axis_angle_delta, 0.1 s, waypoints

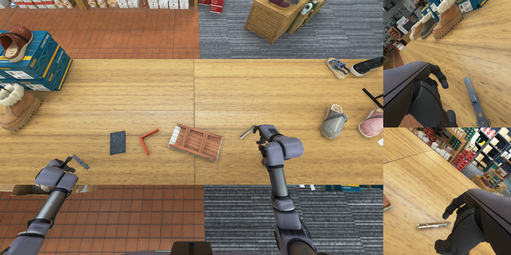R 440 -350 931, 0 1 -100, 100 0 0, 26, tips 15 18 124, 23 75 126, 5 44 74, -11 40 66, -27 38 59. L 293 690 835, 1 3 -100, -37 -93 -3, 26, tips 15 -18 109, 23 -75 110, 5 -43 74, -11 -40 66, -27 -38 59. Base. Head 0 69. Camera 216 0 1645, 36 0 -93, 0 -100 0

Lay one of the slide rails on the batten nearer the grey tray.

right position: 0.0 0.0 0.0; gripper: 2.6; thumb: 0.0 0.1 0.0; index: 0.0 0.1 0.0; middle: 0.0 0.0 -0.1; ring: 0.0 0.0 0.0
left position: 0.1 0.0 -0.2; rotation: 0.16 0.23 -0.96 0.8; gripper: 2.4; thumb: 0.0 -0.3 0.0; index: 0.0 0.2 0.0; middle: 0.0 0.0 0.0; ring: 0.0 0.0 0.0; little: 0.0 0.0 0.0
base: 0.0 0.0 0.0
head: 0.3 0.0
